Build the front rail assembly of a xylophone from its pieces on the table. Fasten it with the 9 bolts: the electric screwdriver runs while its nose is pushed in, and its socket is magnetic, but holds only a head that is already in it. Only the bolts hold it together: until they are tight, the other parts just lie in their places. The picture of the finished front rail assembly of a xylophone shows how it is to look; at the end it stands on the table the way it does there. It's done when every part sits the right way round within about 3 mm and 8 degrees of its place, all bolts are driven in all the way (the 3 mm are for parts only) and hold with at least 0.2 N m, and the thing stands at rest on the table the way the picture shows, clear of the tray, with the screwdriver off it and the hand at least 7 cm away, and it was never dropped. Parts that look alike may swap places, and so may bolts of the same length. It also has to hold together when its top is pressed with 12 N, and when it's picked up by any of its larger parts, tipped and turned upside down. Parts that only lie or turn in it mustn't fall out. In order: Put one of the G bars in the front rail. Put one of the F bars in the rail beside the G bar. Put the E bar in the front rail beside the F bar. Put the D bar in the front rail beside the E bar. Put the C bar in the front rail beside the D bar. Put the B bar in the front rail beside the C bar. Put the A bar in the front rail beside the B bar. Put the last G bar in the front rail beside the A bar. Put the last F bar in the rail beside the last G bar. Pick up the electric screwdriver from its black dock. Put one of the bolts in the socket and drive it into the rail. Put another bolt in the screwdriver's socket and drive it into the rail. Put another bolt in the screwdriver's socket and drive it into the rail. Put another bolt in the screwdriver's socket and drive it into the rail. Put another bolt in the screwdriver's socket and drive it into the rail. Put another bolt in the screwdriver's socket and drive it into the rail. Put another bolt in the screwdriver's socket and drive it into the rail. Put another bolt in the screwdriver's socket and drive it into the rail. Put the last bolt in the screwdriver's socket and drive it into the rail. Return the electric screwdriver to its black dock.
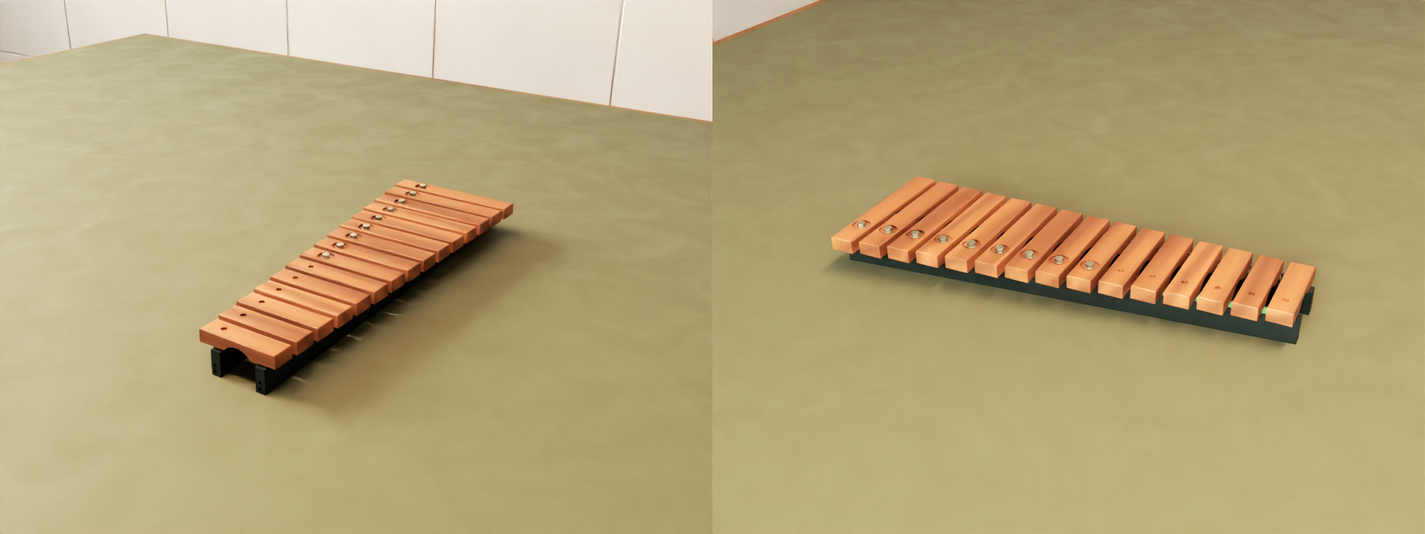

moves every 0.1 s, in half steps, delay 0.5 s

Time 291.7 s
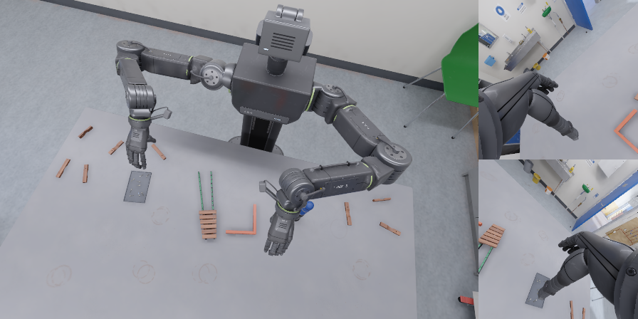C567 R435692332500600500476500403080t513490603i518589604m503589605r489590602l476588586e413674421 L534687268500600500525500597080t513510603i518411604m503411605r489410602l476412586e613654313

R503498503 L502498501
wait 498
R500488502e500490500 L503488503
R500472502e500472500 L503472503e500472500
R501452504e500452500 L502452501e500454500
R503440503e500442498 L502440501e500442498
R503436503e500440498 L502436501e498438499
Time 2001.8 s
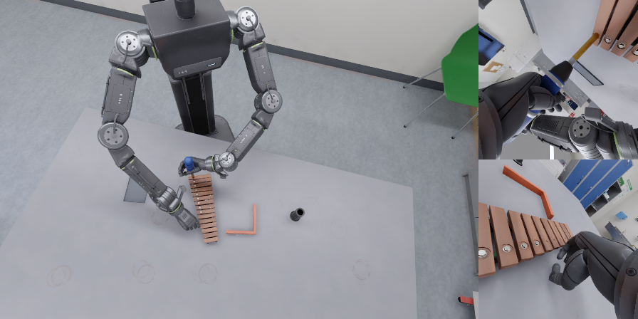C567 R466780290510599491574486434003t514528590i515551591m505537562r492534555l483533550e402693350 L455744332423512437559474424000t520452601i517443603m504464604r490458600l477456591e541708401

Ll500501500
hold
hold
Ll500499500
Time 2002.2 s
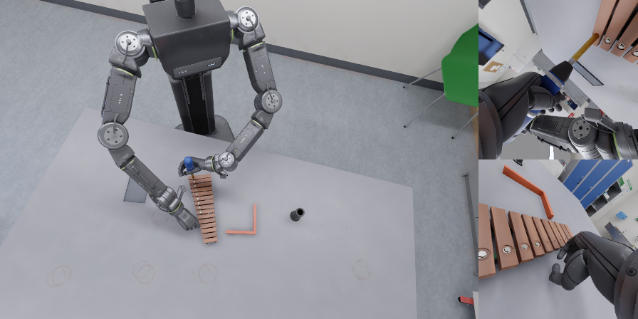C567 R466780290510599491574486434003t514528590i515551591m505537562r492534555l483533550e402693350 L455744333424512436559474424000t520451601i517443603m504463605r490458600l477456590e541708401

L503498503
L503494503
L503490503l500501500
hold
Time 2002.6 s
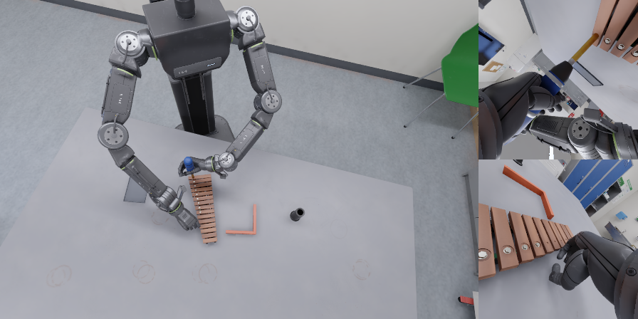C567 R466780290510599491574486434003t514528590i515551591m505537562r492534555l483533550e402693350 L455744332424512437559474424000t520452601i517443603m504463605r490458600l476457590e541708401

hold
Ll501500500
hold
hold
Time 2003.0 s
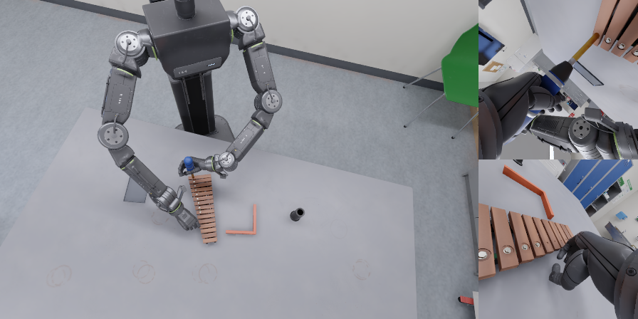C567 R466780290510599491574486434003t514528590i515551591m505537562r492534555l483533550e402693350 L455744333423512437559474423000t520452601i517443603m504463605r490458600l476456590e541708401

hold
hold
hold
hold
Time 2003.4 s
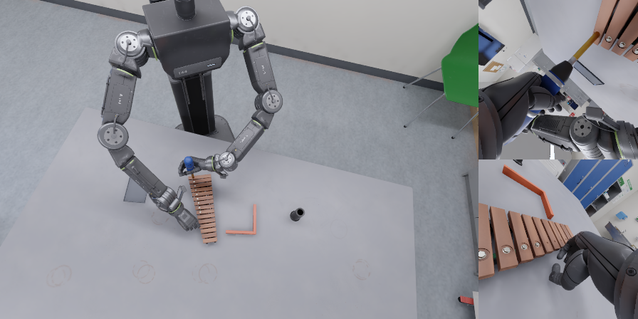C567 R466780290510599491574486434003t514528590i515551591m505537562r492534555l483533550e402693350 L455743333423512437559474424000t520452601i517443603m504463605r490458600l476456590e541708401

hold
Ll499500500
hold
hold
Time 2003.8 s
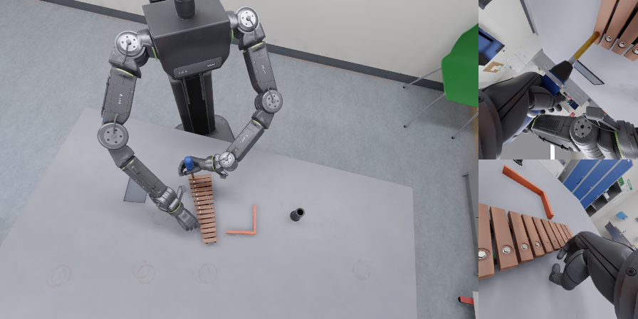C567 R466780290510599491574486434003t514528590i515551591m505537562r492534555l483533550e402693350 L455743333423511437559474424000t520452601i517443603m504463605r490458600l477456590e541708401

hold
hold
Ll501500500
hold
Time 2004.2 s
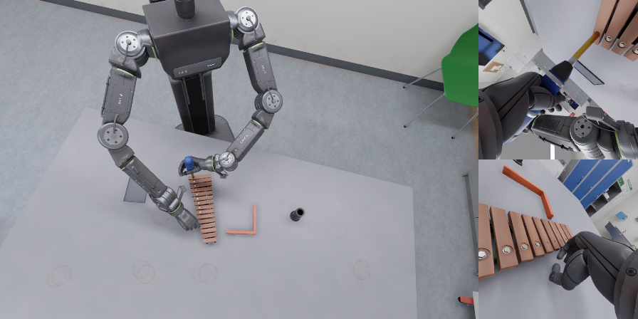C567 R466780290510599491574486434003t514528590i515551591m505537562r492534555l483533550e402693350 L455743333423511437559474424000t520452601i517443603m504463605r490458600l476456590e541708401

hold
Li501507499
Lt499484492l500501500
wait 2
Lt500481490l500499500
hold
Lt501480489
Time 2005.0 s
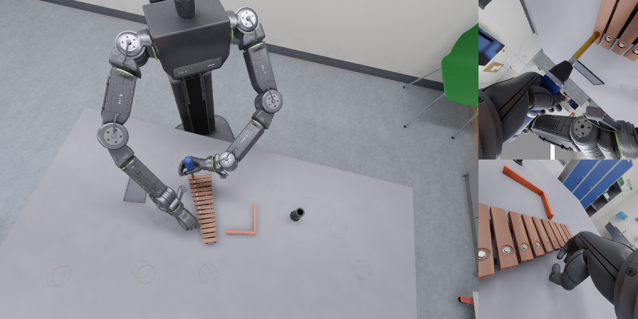C567 R466780290510599491574486434003t514528590i515551591m505537562r492534555l483533550e402693350 L455743333423511437559474424000t520452601i517443603m504463605r490458600l476456590e541708401

L506496507495500503500l501501500
L512492515488500511500t500482490
L521492526482500517500t499484491
L529492534475500523500
L534494537470500526500t499485492
L537496540468500529500
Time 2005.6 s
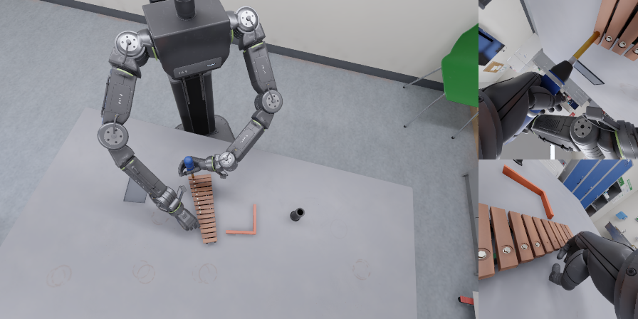C567 R466780290510599491574486434003t514528590i515551591m505537562r492534555l483533550e402693350 L455743333423511437559474424000t520452602i518443603m504463605r490458600l476455590e541708401

L535498541468500529500m500505497
L537502538469500531500
L531502533472500526500m500504498
L526500528478500520500m500499501
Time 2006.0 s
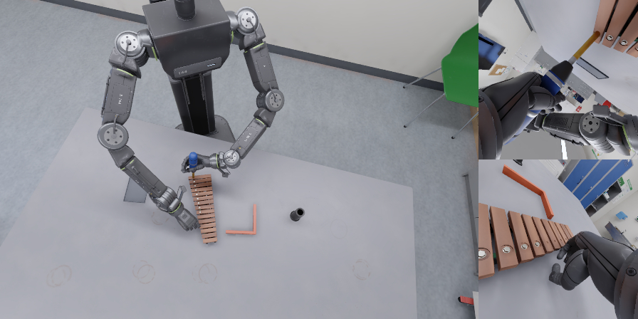C567 R466780290510599491574486434003t514528590i515551591m505537562r492534555l483533550e402693350 L458742336423496436562472427000t520451601i518442603m504463605r490458600l477456590e544712406

L518492522485500514500m500498502
L512486515m501499501l499500500
L507486511m501503499
L502488508500500500500m501507496
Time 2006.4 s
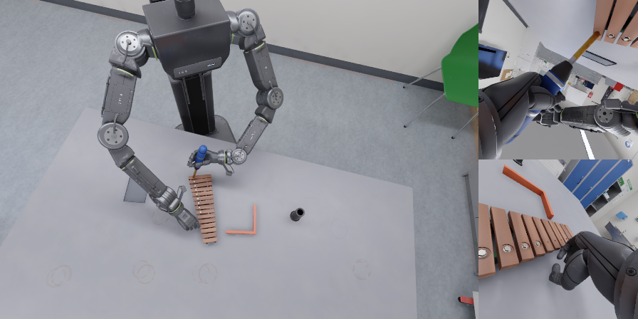C567 R466780290510599491574486434003t514528590i515551591m505537562r492534555l483533550e402693350 L465741343426471439567470432000t520452601i518443603m503464604r490458600l477456590e545720416

Lm501508496
L500496502m501505498
Lm501500501l501500500
hold
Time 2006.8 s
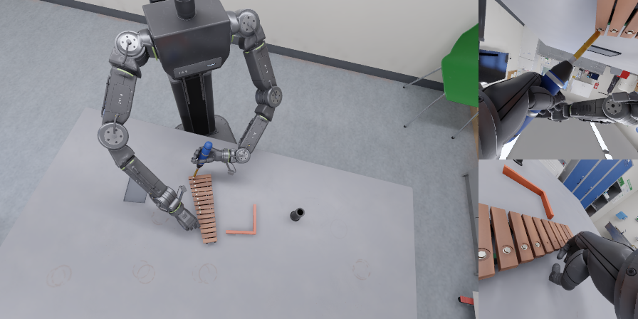C567 R466780290510599491574486434003t514528590i515551591m505537562r492534555l483533550e402693350 L468740346429460442570470435000t520451601i518443603m503461606r490458600l476456590e545724421

Lm501503498
Lm501507496
hold
hold
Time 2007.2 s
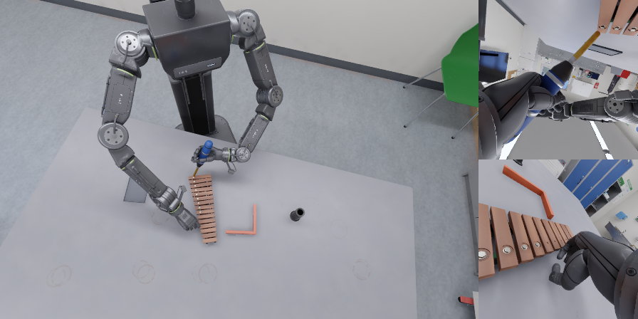C567 R466780290510599491574486434003t514528590i515551591m505537562r492534555l483533550e402693350 L468739347429460442570470435000t520452601i518443603m503463605r490458600l476456590e546724421

Lm500504498
hold
Lm501502499
Lm501500501
hold
Lm501505497
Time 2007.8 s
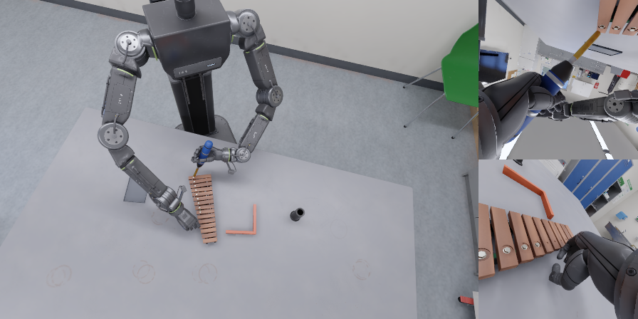C567 R466780290510599491574486434003t514528590i515551591m505537562r492534555l483533550e402693350 L468739347429460442570470435000t520452601i518443603m503463605r490458600l476455591e546724421

Lm501508495
Lm501509495
hold
Lt500484491i499508498m500501500l501501500
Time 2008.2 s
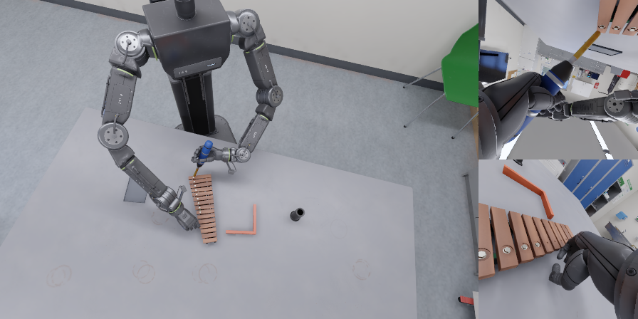C567 R466780290510599491574486434003t514528590i515551591m505537562r492534555l483533550e402693350 L468739347429460442570470435000t520452601i518443603m503462606r490458600l476455591e546724421

Lm500498502
hold
Lt499485492m501502499
Lm501506496
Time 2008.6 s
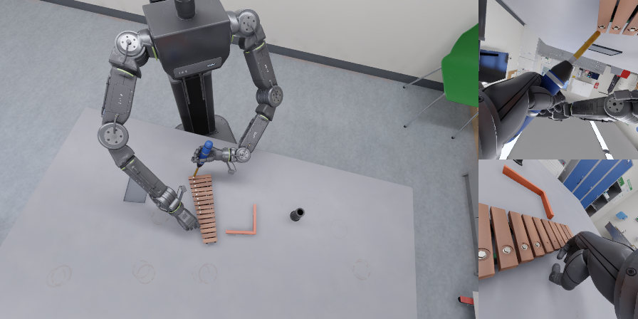C567 R466780290510599491574486434003t514528590i515551591m505537562r492534555l483533550e402693350 L468739347429460442570470435000t520452601i518443603m503464604r490458600l476455591e546724421

Lm501507496l499500500
Lm501505498
Lm501501500
hold
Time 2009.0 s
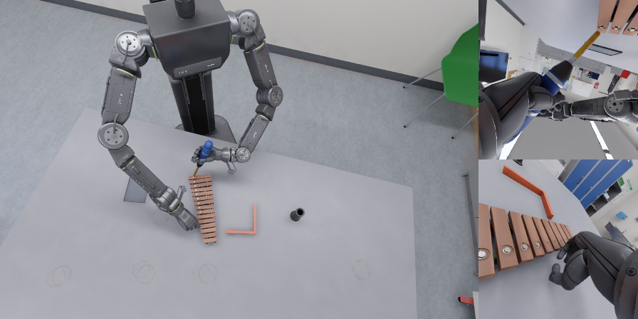C567 R466780290510599491574486434003t514528590i515551591m505537562r492534555l483533550e402693350 L468739347429460442570470435000t520451601i517443603m503461606r490458600l477456591e546724421

Lm501503499
Lm501505497
Lm501506497
hold
Lm500506497l501500500
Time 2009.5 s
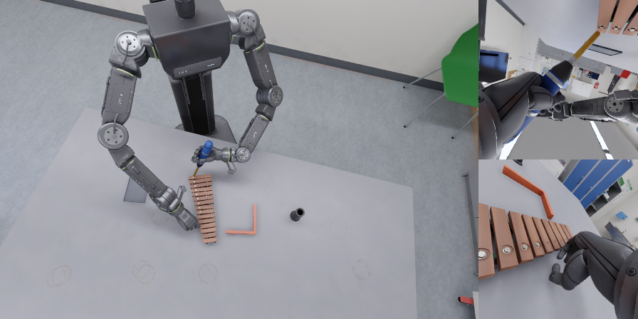C567 R466780290510599491574486434003t514528590i515551591m505537562r492534555l483533550e402693350 L468739347429460442570470435000t519452601i517443603m503463605r490458600l476456591e546724421

Lm500508495
Lm500509495
Lm500506497
Lm500499501l500501499
Lt500484491m500497502
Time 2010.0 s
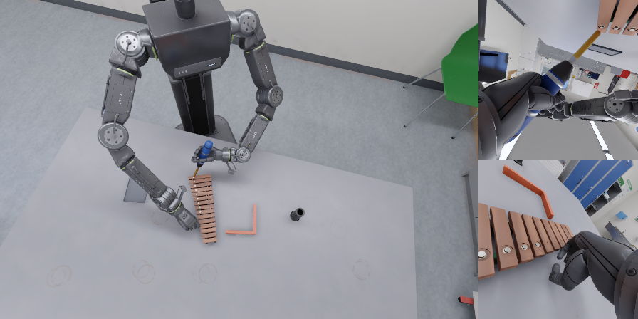C567 R466780290510599491574486434003t514528590i515551591m505537562r492534555l483533550e402693350 L468739347429460442570470435000t520452601i517443603m505463605r490458600l476456591e546724421

Lm500499501
Lm501504498
Lt500485492m501506497
Lm501507497
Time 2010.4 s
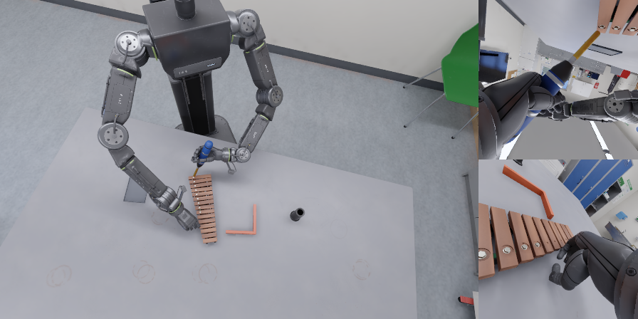C567 R466780290510599491574486434003t514528590i515551591m505537562r492534555l483533550e402693350 L468739347429460442570470435000t519452601i517443603m504466603r490458600l476455591e546724421

Lm500507497
Lm500508496
Lm499510494
Lm500506496
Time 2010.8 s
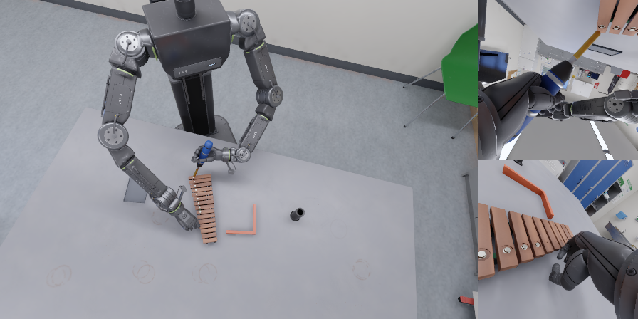C567 R466780290510599491574486434003t514528590i515551591m505537562r492534555l483533550e402693350 L468739347429460442570470435000t520451601i517443603m504462605r490458600l476456590e546724421

Lm500501500
Lm500499501
Lm500499501
Lm500503499
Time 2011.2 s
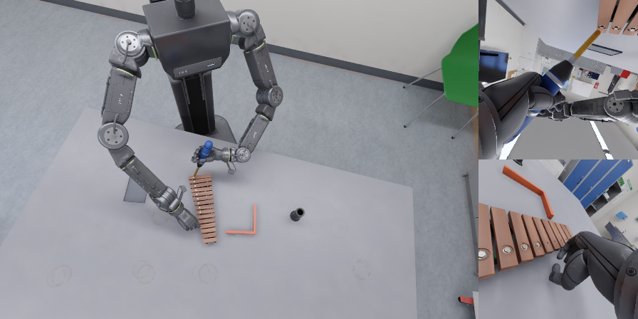C567 R466780290510599491574486434003t514528590i515551591m505537562r492534555l483533550e402693350 L468739347429460442570470435000t520452601i517443603m504463605r490458600l476456590e546724421

Lm501505497
Lm501505498
hold
Lm500507497
hold
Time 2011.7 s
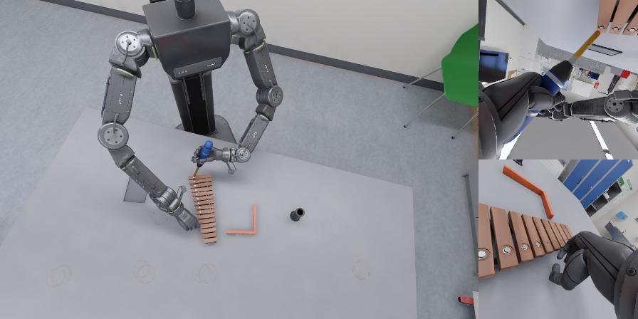C567 R466780290510599491574486434003t514528590i515551591m505537562r492534555l483533550e402693350 L468739347429460442570470435000t520452601i517443603m503462605r490458600l476456590e546724421

Lm500506497
Lm500502499
hold
Lm500504498
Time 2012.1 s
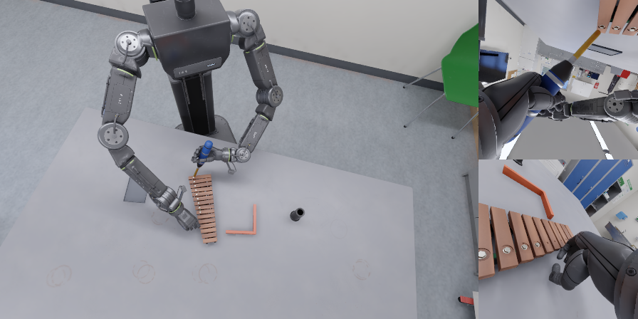C567 R466780290510599491574486434003t514528590i515551591m505537562r492534555l483533550e402693350 L468739347429460442570470435000t520452601i517443603m504462605r490458600l476456590e546724421

Lm501503499
Lm501502499
hold
Lm500505497
hold
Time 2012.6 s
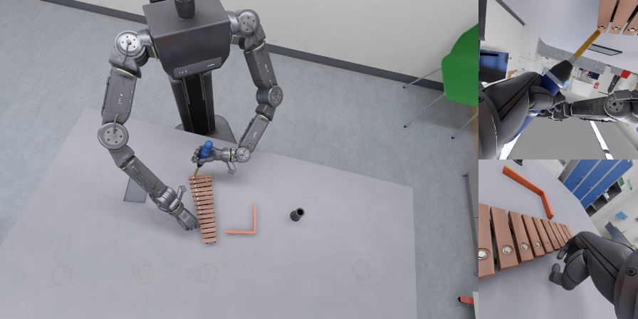C567 R466780290510599491574486434003t514528590i515551591m505537562r492534555l483533550e402693350 L468739347429460442570470435000t520452601i517443603m503463605r490458600l476456590e546724421

Lm501504498
Lm501500501
hold
Lm500504498
Lm501507496
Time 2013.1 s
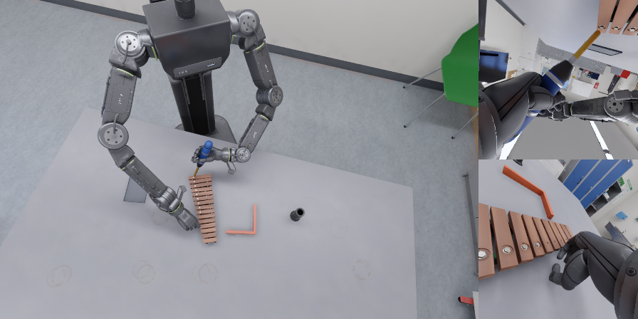C567 R466780290510599491574486434003t514528590i515551591m505537562r492534555l483533550e402693350 L468739347429460442570470435000t520452601i517443603m503462605r490458600l476456590e546724421

hold
Lm501501500
Lm500504498
Lm500505497
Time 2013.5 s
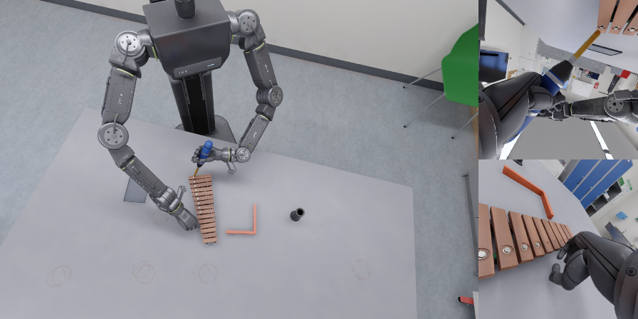C567 R466780290510599491574486434003t514528590i515551591m505537562r492534555l483533550e402693350 L468739347429460442570470435000t520452601i517443603m503462605r490458600l476456590e546724421

Lm501505497
Lm501500500
Lm500500501
Lm500505498
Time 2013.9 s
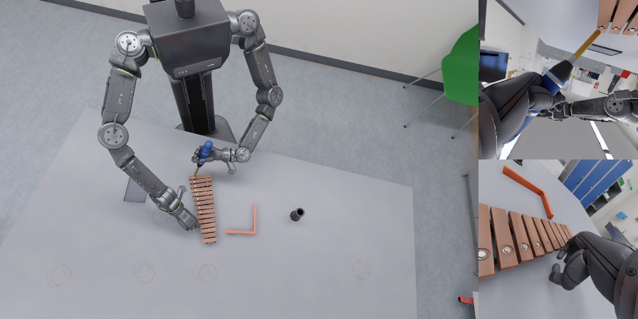C567 R466780290510599491574486434003t514528590i515551591m505537562r492534555l483533550e402693350 L468739347429460442570470435000t520452601i517443603m504463604r490458600l476456590e546724421

hold
Lt499484492m501505498
Lm501500500
Lt499483491
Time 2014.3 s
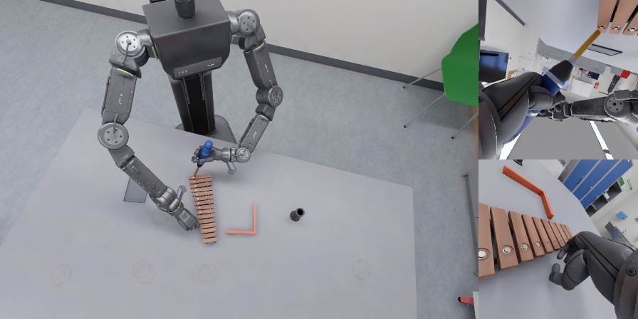C567 R466780290510599491574486434003t514528590i515551591m505537562r492534555l483533550e402693350 L468739347429460442570470435000t520452601i517443603m504464604r490458600l476456590e546724421

Lt500481490m501503499l500500501
Li501506499m501507497
Lt500482490m501508496
Ll500499500
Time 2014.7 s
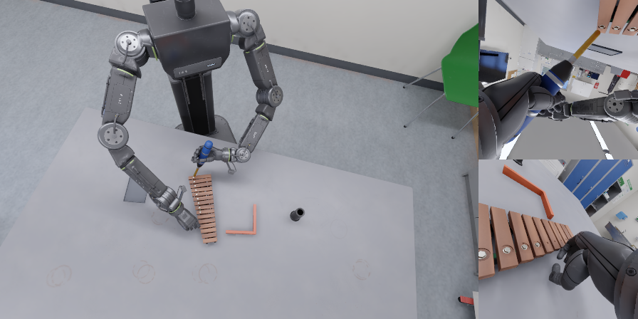C567 R466780290510599491574486434003t514528590i515551591m505537562r492534555l483533550e402693350 L468739347429460442570470435000t520452602i517443603m503464604r490458600l476456590e546724421

Lm501505497
Lt500484491i500508498m501502499
Lt499485492m500503499l500501500
Lm500508496l501502499
Li499507498m500507497
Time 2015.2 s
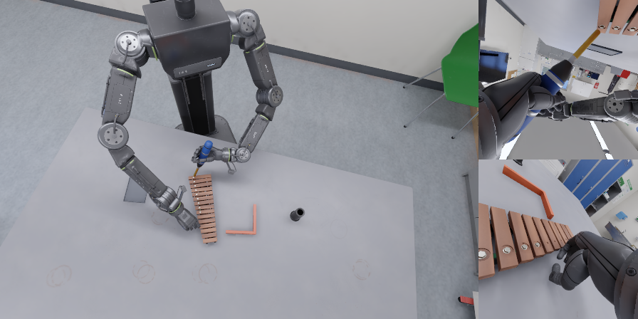C567 R466780290510599491574486434003t514528590i515551591m505537562r492534555l483533550e402693350 L468739347429460442570470435000t519453602i518443603m504462605r490458600l476455591e546724421

Lm501502499
Li500507498
Lt500484491m500506497
hold
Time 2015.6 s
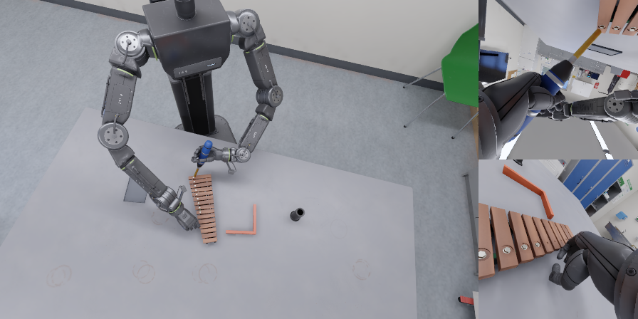C567 R466780290510599491574486434003t514528590i515551591m505537562r492534555l483533550e402693350 L468739347429460442570470435000t520451601i518443603m504462605r490458600l476454591e546724421

hold
Lt499485492m500504498
hold
Lm500503499
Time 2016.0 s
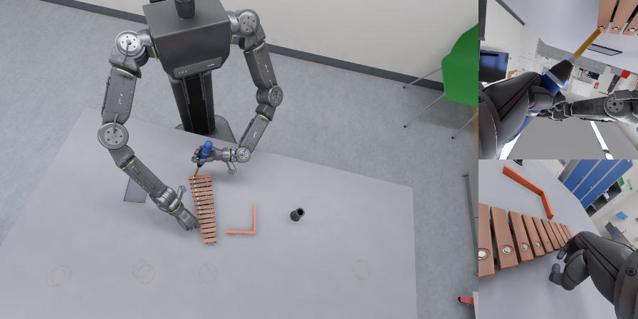C567 R466780290510599491574486434003t514528590i515551591m505537562r492534555l483533550e402693350 L468739347429460442570470435000t520452602i518443603m504462605r490458600l476456590e546724421

Lm500501500
Lm501500501
Lm501501500
Lm501503498
Lm501507496
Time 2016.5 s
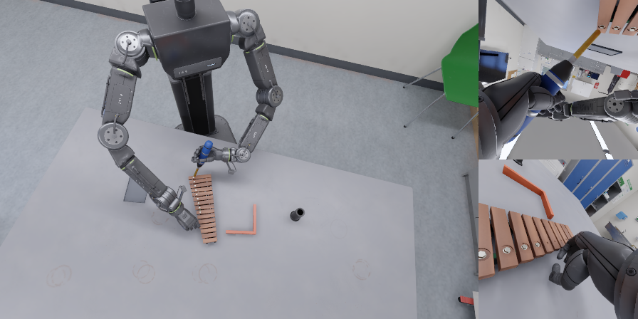C567 R466780290510599491574486434003t514528590i515551591m505537562r492534555l483533550e402693350 L468739347429460442570470435000t520451601i518443603m503464604r490458600l476456590e546724421

Li499507499
Lm501505498
hold
Li500508498m500505498
Lt500484491m500507496
Lm500506497
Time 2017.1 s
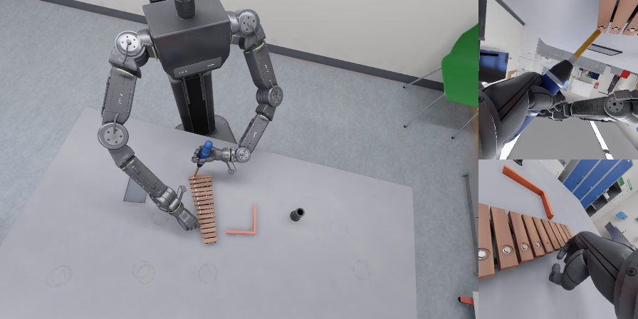C567 R466780290510599491574486434003t514528590i515551591m505537562r492534555l483533550e402693350 L468739347429460442570470435000t520452601i518443603m503463605r490458600l476456590e546724421

Lm501501500
Lm500504498
Lt500485492m500509494
Lm500507496
Lm500501500
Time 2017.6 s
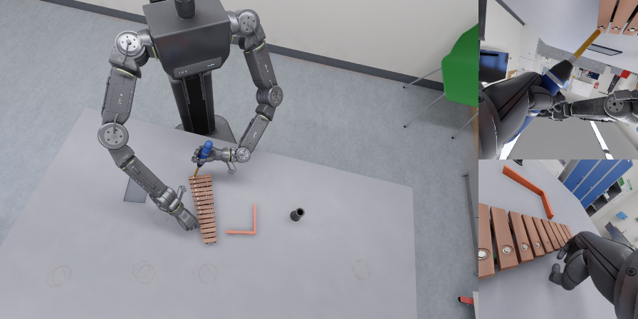C567 R466780290510599491574486434003t514528590i515551591m505537562r492534555l483533550e402693350 L468739347429460442570470435000t520451601i517443603m503464604r490458600l476456590e546724421

hold
Lt500484491m500505498
Lm501504498
Lm501502499
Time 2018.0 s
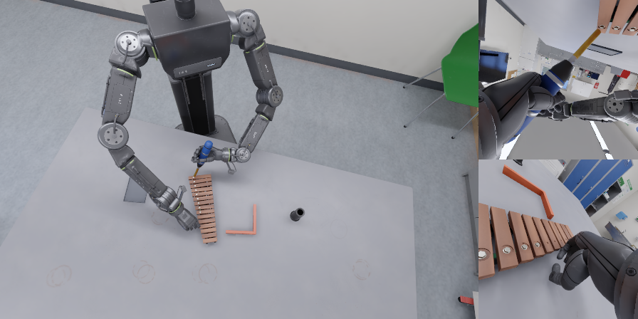C567 R466780290510599491574486434003t514528590i515551591m505537562r492534555l483533550e402693350 L468739347429460442570470435000t520451601i518443603m504465603r490458600l476456590e546724421

Lt499485492
Lm500505497
hold
Lt500484492m501504498
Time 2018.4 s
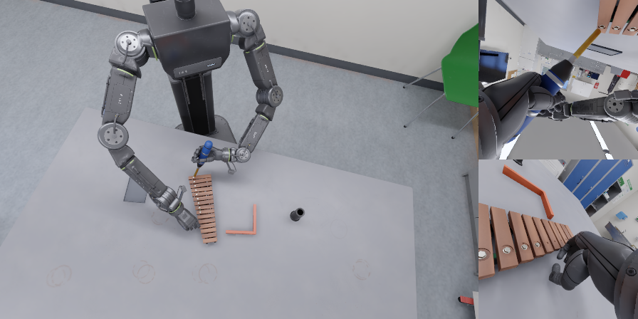C567 R466780290510599491574486434003t514528590i515551591m505537562r492534555l483533550e402693350 L468739347429460442570470435000t520452601i518443603m503463605r490458600l476456590e546724421

Lm501499501
Lt500483491m500500501
Lm500505498
Li500506499m501508496l500500501
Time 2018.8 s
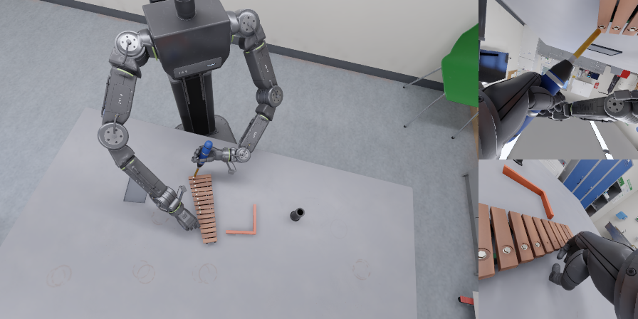C567 R466780290510599491574486434003t514528590i515551591m505537562r492534555l483533550e402693350 L468739347429460442570470435000t520452601i518443603m503463604r490458600l476456590e546724421

Lm501506497
Lm501502500
Li500507498m501501500l500499500
hold
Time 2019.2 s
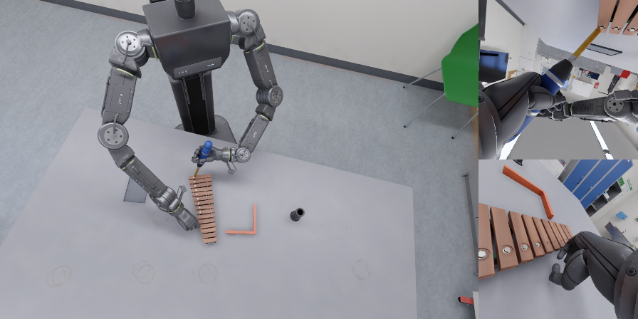C567 R466780290510599491574486434003t514528590i515551591m505537562r492534555l483533550e402693350 L468739347429460442570470435000t520453602i518444603m503461606r490458600l476456590e546724421

Lm501505497
Lm501507496l500501500
hold
Lm501503499
Lm501501500
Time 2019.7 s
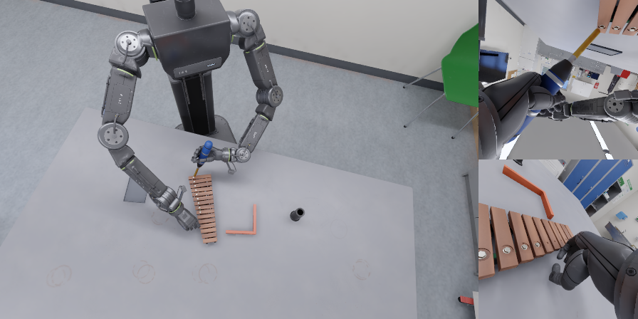C567 R466780290510599491574486434003t514528590i515551591m505537562r492534555l483533550e402693350 L468739347429460442570470435000t520452602i518443603m503462606r490458600l476455591e546724421

Lm501502500
Lm501505498
Lm501507497
Li500507499m501507496
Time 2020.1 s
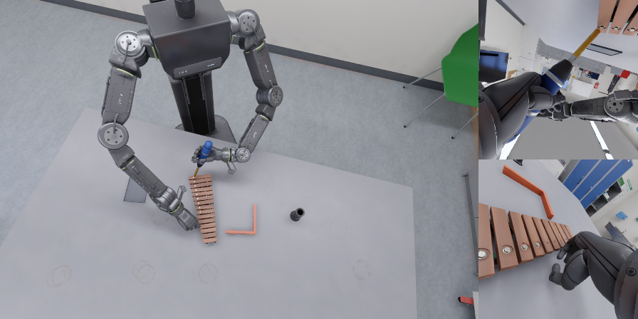C567 R466780290510599491574486434003t514528590i515551591m505537562r492534555l483533550e402693350 L468739347429460442570470435000t520452602i518443603m503463604r490458600l476455591e546724421

Lm501505497
Lm501503498
Lm501501500
Lm501502499
Lm501504498
Lm501506497l501500500
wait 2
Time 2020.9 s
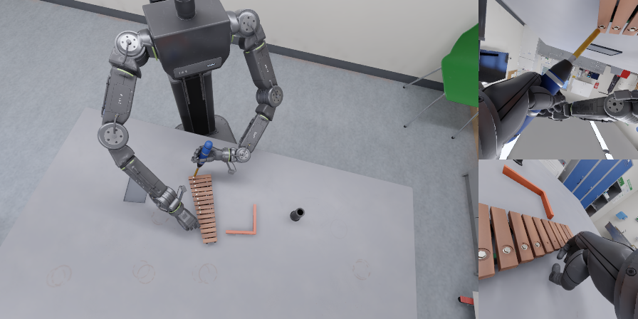C567 R466780290510599491574486434003t514528590i515551591m505537562r492534555l483533550e402693350 L468739347429460442570470435000t520452602i518443603m503463604r490458600l476455591e546724421

Ll501501499
hold
hold
Ll500501500
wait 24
Li500508498
hold
hold
hold
hold
hold
hold
hold
hold
Lm500504498
hold
Lm500504499
Lm501502500
Lm501501500
R500494506 L501492504m501503499l499500500
R493488504 L504474507m501506497
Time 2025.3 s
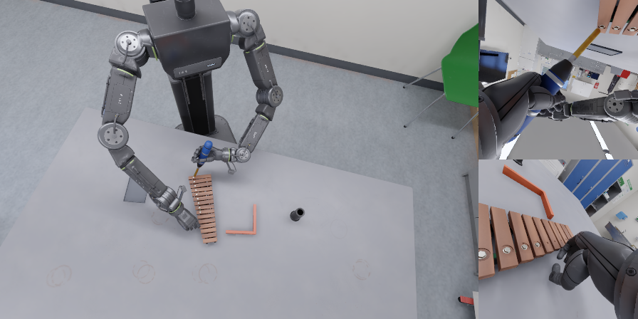C567 R466780290510599491574486434003t514528590i515551591m505537562r492534555l483533550e402693350 L468739347429460442570470435000t520452602i518443603m504463605r490458600l476456591e546724421

R486476503 L510452508502498500500
R486458503 L525426500504490499500e550476508
R489444505 L540408488508482500500l501500500
R496444507 L556398477510472499500
